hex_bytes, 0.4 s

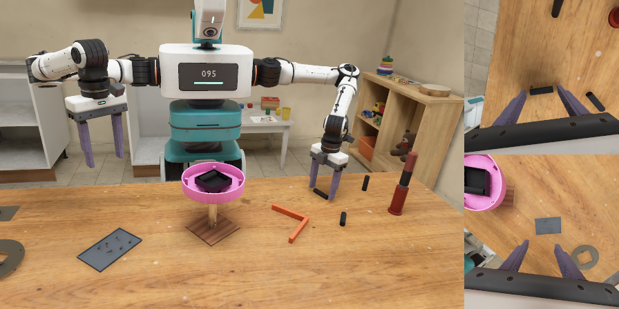R -311 387 746, 0 100 0, -70 0 -72, 68. L 359 629 1019, 0 100 0, 56 1 -83, 82. Base. Camera 655, 2 44 90, 100 -4 0

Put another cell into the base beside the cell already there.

8008008008008008007768047FD815800800800ABF800800800
